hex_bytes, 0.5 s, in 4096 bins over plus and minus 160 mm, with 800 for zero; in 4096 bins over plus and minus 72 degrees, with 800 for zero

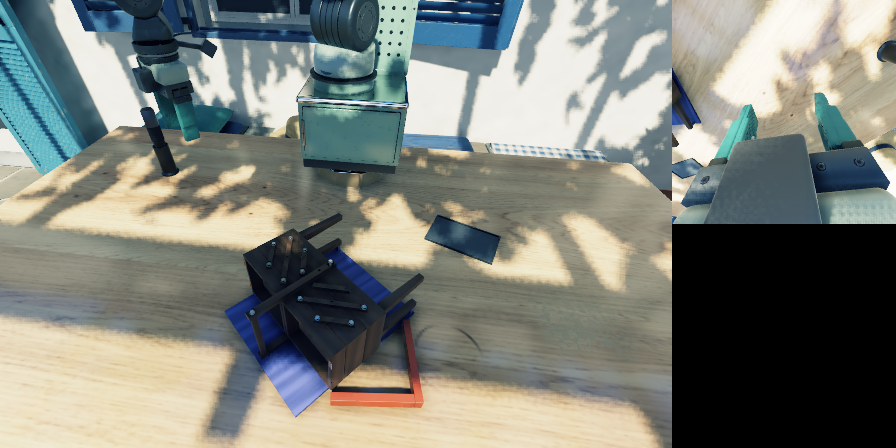R -305 276 601, -1 100 -1, -72 0 69, 70. Camera 502, 1 66 75, 100 -1 0

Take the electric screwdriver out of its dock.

758D967ED80A7FB63C4C5
